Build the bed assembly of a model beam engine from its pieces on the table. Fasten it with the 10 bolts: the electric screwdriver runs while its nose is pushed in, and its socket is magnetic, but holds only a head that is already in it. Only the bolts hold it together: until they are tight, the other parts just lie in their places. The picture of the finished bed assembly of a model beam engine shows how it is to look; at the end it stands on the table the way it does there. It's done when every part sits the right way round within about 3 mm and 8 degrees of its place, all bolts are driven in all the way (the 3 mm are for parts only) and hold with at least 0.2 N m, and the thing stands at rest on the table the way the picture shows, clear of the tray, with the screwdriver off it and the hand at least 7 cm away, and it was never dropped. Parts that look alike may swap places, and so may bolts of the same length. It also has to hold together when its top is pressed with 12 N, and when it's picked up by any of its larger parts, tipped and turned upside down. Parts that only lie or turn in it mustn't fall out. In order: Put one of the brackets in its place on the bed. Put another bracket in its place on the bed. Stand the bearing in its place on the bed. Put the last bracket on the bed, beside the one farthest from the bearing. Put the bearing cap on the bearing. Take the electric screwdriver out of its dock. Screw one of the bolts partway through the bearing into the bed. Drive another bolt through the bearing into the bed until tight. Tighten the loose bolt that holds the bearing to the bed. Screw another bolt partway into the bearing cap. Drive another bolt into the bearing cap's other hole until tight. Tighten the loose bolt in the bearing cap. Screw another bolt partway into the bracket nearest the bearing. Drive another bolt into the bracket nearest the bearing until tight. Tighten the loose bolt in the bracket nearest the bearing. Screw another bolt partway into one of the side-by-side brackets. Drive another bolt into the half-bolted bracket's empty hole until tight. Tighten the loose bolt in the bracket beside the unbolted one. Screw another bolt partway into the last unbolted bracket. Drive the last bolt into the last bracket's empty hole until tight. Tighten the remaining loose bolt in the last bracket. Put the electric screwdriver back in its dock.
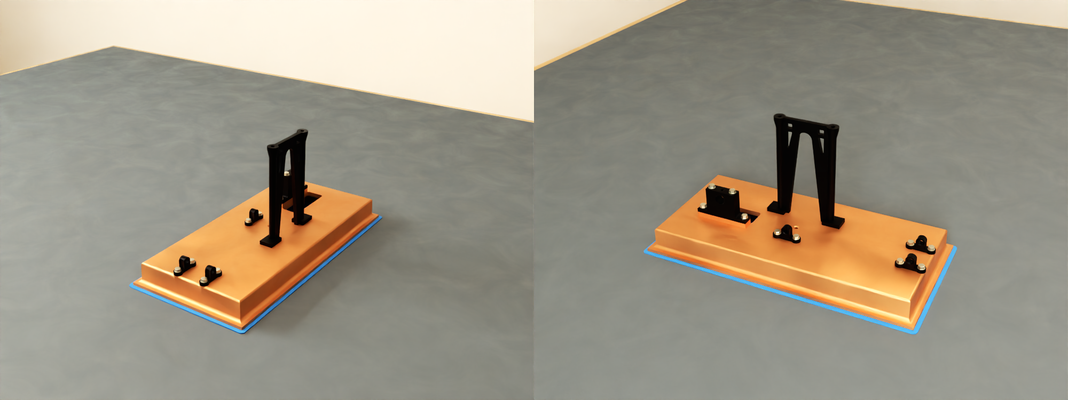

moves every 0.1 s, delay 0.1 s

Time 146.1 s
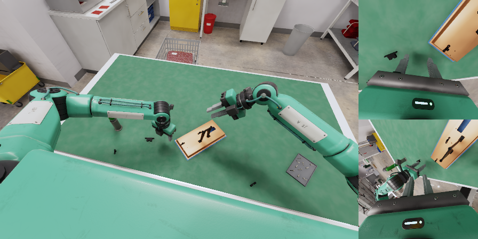C555 R532623349428569512562571467024e633601275 L477673348502600499590498457051e390589329

L458506513500473502500
L458507513501474502509
L463511511501479501500
L471517507501485501500
L484519503501492501500
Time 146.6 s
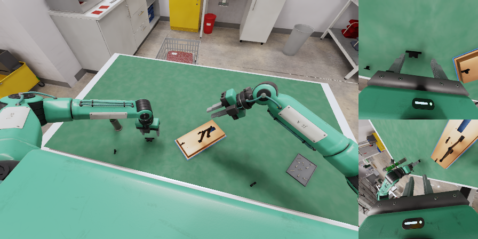C555 R532623349428569512562571467024e634601275 L458679354500600500600500496072e378588321

L494517500
L500510499
L500504499500501500504
hold
L500499499
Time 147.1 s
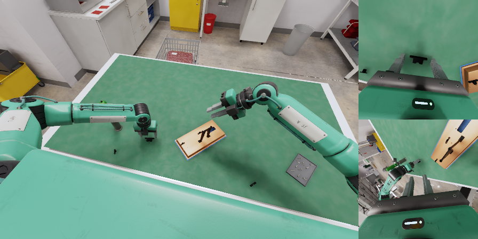C555 R532623349428569512562571467024e633601275 L456684354499600500600501498072e379590320

hold
L501499499500500500504
L500499499500500500497
hold
L500499499
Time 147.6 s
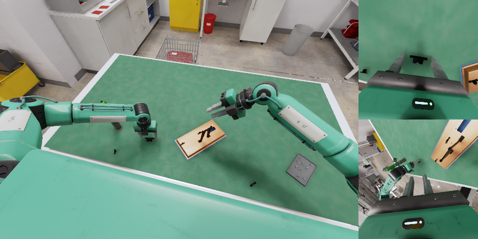C555 R532623349428569512562571467024e633601275 L456684354499600500600501498073e379590320

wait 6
L500500499500499500495
L501504499e503500503
L502508498500499499500
L502510499
L501511499
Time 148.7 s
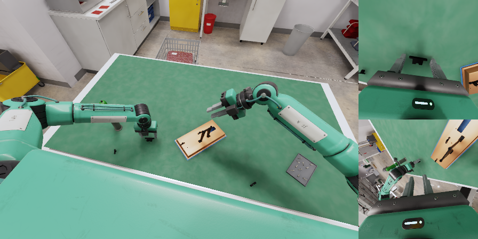C555 R532623349428569512562571467024e634601275 L457685354500600500600500499068e379590321

L500507499
L499504499
L499501499500500500503
hold
hold
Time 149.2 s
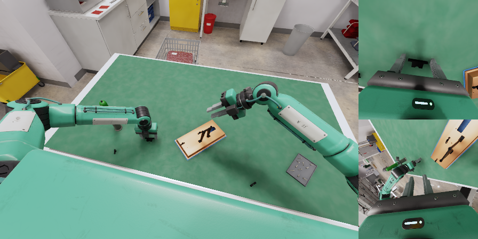C555 R532623349428569512562571467024e634601275 L457689354500600500600500499071e380592321

L500499499500500500460
L500499499500500500460
L500499499500500500460
L500499499500500500490
L501499499500500500490
L501499499500500500490
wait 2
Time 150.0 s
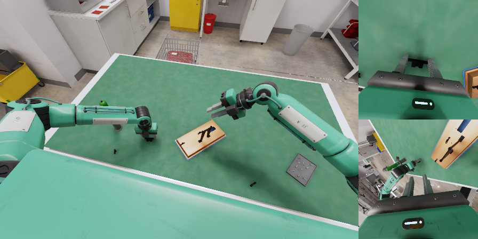C555 R532623349428569512562571467024e634601275 L457689354500600500600500499053e380592321

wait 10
L500496499
L500487499
L503475499500498499500
L513465498498493497500
R500500498 L525461498496487494500
R499502499 L535464498493482491500e507495509
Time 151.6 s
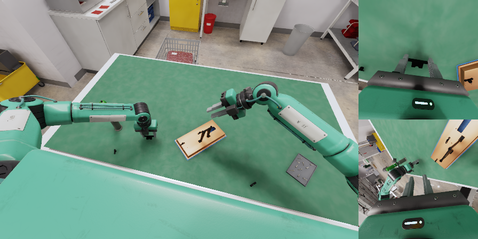C555 R532623349428569512562571467024e634601275 L459680353502600499600498504053e379589320

R497504499 L541467498491478489500
R494506500 L543471498489476488500
R492508500501500500500 L543474497487476488500
R491508500 L543476497486476488500
R492508501 L542476497485477489500
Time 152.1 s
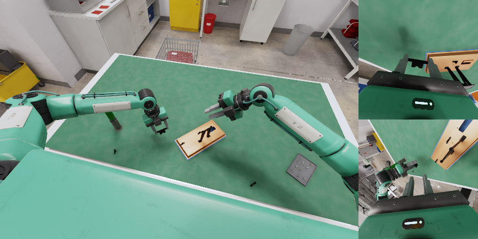C555 R529626349428569513562571467024e631603275 L481663353526595486587483547053e384590325

R493507501 L541475496484478489500
R492507500 L541473496482479489500e514507506
R491507500 L542471496481480489500
R491507501 L542470498482482490500
R493508501 L539472497484486492500
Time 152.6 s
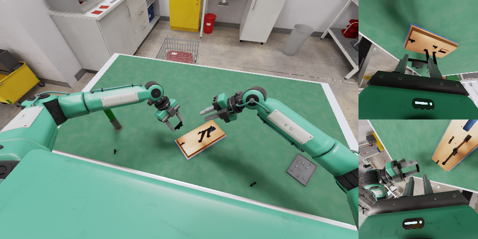C555 R525630350428568513562571467024e628606277 L503650352551581473559489580053e392595328

R494507500 L534476497487490494500
R496504498 L526482498491493496500
R497502498 L517487498495496498500
L508493499
L502497499
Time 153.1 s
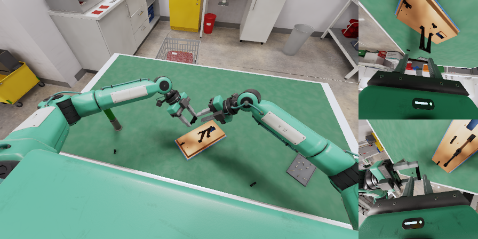C555 R522633350428568513562571467024e627607277 L517640351562572467547500588053e398597330

hold
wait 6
R499500499
R497501498500499500500
R495503498500499500503
R493505498
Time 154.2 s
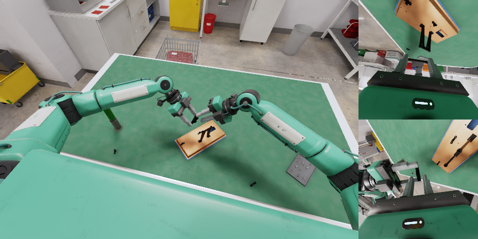C555 R522634350428569512562571468024e626607278 L517640351562572467547500588053e398597330

R492506499501500501495
R492507500
R494506500
R496503500
R497501499
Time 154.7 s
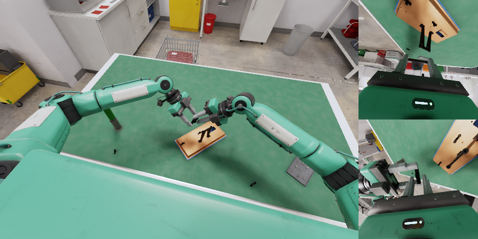C555 R518637350428568512562572468022e624609278 L517640351562572467547500588053e398597330

hold
hold
R500499499500500500478
hold
hold
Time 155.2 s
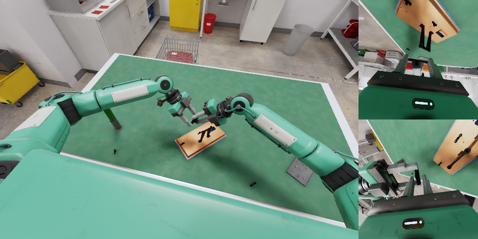C555 R518637350428568512562572468010e623610278 L517640351562572467547500588053e398597330

hold
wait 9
L500499499500500500515
L500499499500500500513
hold
hold
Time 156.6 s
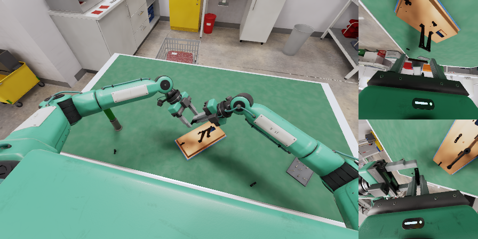C555 R518637350428568512562572468010e623610278 L517640351562572467547500588066e398597330

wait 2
R501498499 L499498499
R507492497 L493492502
R515486496499501499500 L484484506500500500503
R525492504494504495500 L469485505504502501500
R533506515488507490500 L456492501508504502491
R532522522483511485500 L450505496511506503500e464484483
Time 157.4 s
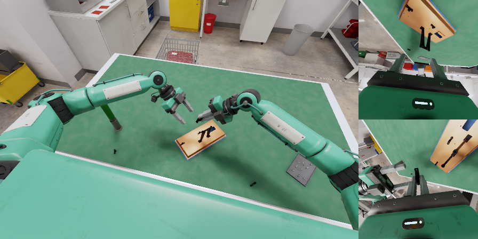C555 R527636353433573510565565459010e627605279 L505635353560574470549496587060e389592327

R527532524480514481500 L449515493513508504496
R522537522481516479500 L449521491514510505500
R521539519482517479500 L448523490515512507496
R521539516483517479500 L449521489515513508500
R520540514484516479500 L450521487516515508495
